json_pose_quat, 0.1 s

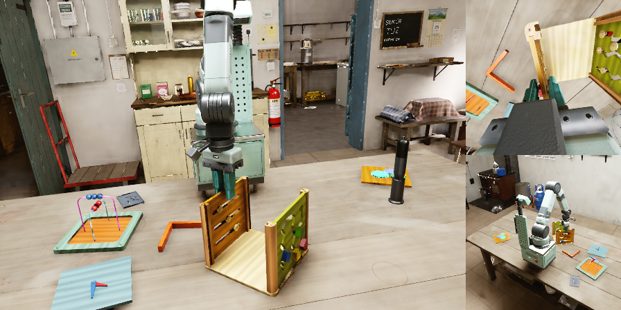R 380 -57 174, 0 1 -100, 70 72 0, 24. Camera 1130 -139 536, -94 14 -33, 16 98 -6
{"arm": {"position": [0.380, -0.057, 0.174], "rotation": [0.001, -0.375, -0.927, -0.003], "gripper": 0.024}}

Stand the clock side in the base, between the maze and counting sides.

{"arm": {"position": [0.381, -0.061, 0.192], "rotation": [0.001, -0.387, -0.922, -0.003]}}
